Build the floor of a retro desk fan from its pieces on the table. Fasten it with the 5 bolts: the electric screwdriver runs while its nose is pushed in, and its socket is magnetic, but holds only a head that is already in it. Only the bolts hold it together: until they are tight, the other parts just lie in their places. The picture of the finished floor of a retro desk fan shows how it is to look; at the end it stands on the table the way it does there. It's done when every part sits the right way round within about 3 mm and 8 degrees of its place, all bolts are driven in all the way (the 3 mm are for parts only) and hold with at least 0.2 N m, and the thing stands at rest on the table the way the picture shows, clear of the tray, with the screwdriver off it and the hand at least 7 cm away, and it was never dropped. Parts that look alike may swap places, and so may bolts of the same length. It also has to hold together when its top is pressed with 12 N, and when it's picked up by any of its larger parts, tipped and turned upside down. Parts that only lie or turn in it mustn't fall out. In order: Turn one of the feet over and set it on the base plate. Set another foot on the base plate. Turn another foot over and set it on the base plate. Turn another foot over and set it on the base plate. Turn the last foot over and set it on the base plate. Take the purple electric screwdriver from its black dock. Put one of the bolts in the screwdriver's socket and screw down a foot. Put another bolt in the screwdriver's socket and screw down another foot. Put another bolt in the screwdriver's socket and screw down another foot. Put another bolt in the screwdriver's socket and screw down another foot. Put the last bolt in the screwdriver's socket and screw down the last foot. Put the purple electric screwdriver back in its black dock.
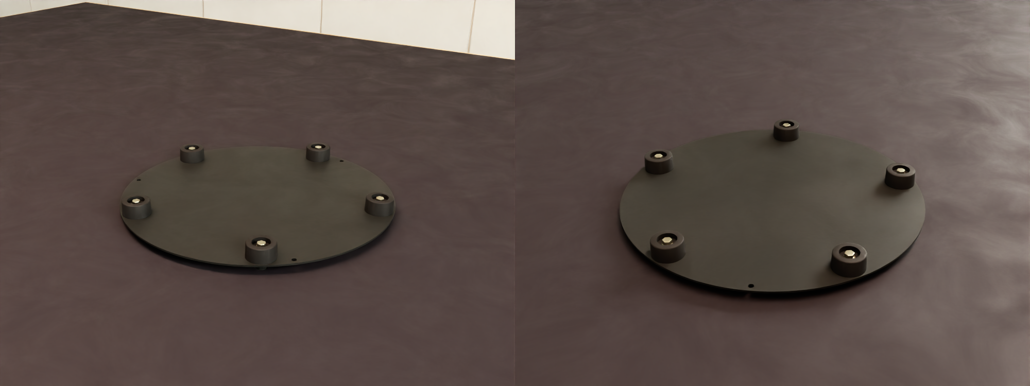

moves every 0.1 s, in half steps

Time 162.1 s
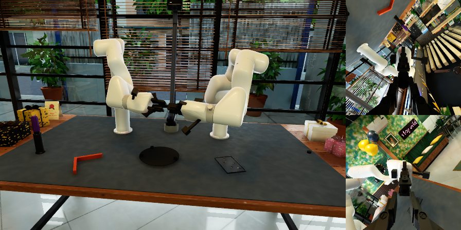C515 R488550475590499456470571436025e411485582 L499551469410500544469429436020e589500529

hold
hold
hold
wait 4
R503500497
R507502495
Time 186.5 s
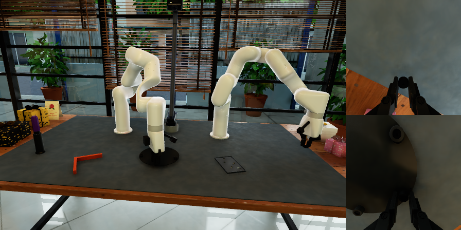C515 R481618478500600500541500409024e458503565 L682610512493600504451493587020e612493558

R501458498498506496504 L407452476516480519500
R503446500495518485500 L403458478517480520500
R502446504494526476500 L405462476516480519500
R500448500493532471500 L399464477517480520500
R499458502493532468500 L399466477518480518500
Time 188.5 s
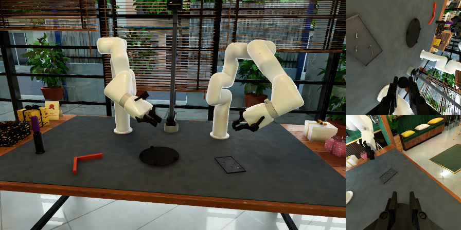C515 R482567478583543463449530420025e415484584 L575575486428557539440420505020e594489550

R497456500514514456500e472500508 L400468475527488515500
R499454502514512456500 L402468476526488512500e504508480
R497456503515512458500 L403466478526488512500
R499454502516510456500 L405466479528488513500
R502458501515506458500 L405466479528490513500
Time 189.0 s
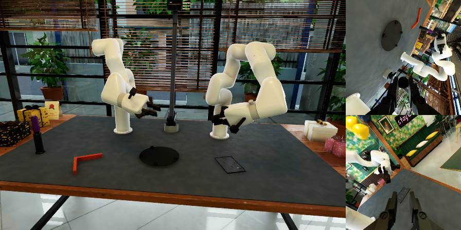C515 R482555478590513457459560432025e408485586 L548566480418537544450416477020e594492545

R508462497513504461500 L403466475528490513500
R518472492509504471500 L403466475526490512500
R529486488506502484500 L403466475529490512500
R530496486 L403464475529492512500
R521500491 L403466478529494512500
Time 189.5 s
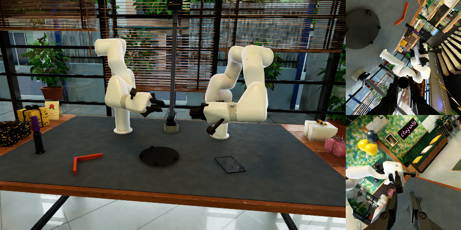C515 R487550476590500456469571436025e413485583 L521557473412515545462421452020e592495537

R511500493 L405466476526494512500
R506502500 L412470480525496511500
L425474483522496508500
L446484493515496505500
L469494497506496502500
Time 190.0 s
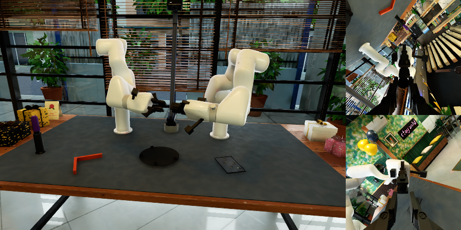C515 R488550475590500456469570436025e415485583 L502550469410500544469429437020e589500530

L480500502
L488500505
hold
hold
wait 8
R501500498
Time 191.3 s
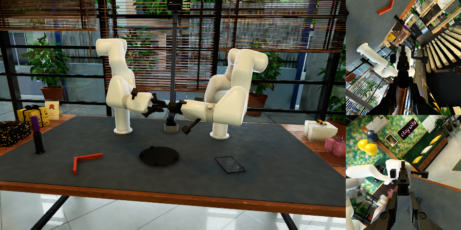C515 R488550475590500456469570436025e415485583 L499550470410500544469429437020e588500530

R504500498
R508498497
R510498495
R511500493
R510500495
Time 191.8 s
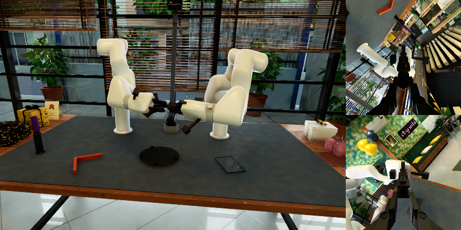C515 R490550474590500456469570436024e417485582 L499550470410500544469429437020e588500530

R511500496
R508500494
R511500496
R508498497
R507498498
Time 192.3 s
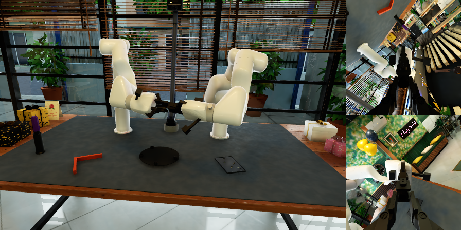C515 R493550473590500456469570436025e419485581 L499550470410500544469429437020e588500530

R505500497
R504500498
R503500500
R503498497
R504500498
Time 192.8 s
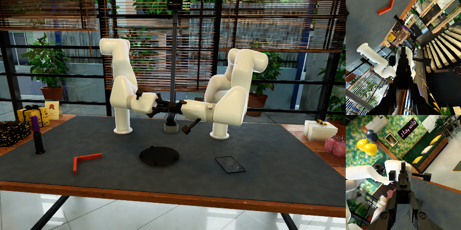C515 R494550472590500456469570436025e420485580 L499550470410500544469429437020e588500530

R500500500 L500500500
hold
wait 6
R499500502
R499500502500500500475
hold
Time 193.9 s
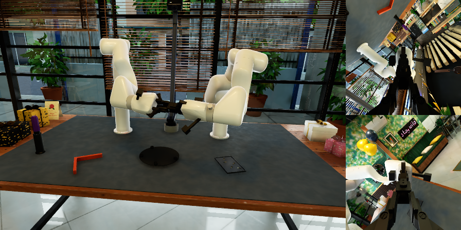C515 R494550473590500456469570436025e420485580 L499550470410500544469429437020e588500530

hold
hold
hold
hold
hold
